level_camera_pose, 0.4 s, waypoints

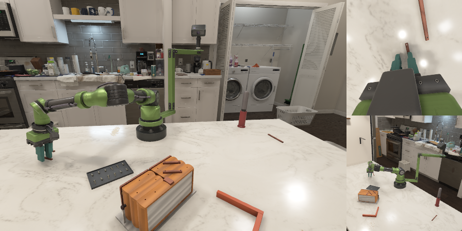R -539 396 609, -18 98 -1, 35 7 93, 20. Camera 417, 0 33 94, 100 0 0
R365599402482598499535507593020

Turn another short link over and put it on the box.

R367598405481598499535507593020
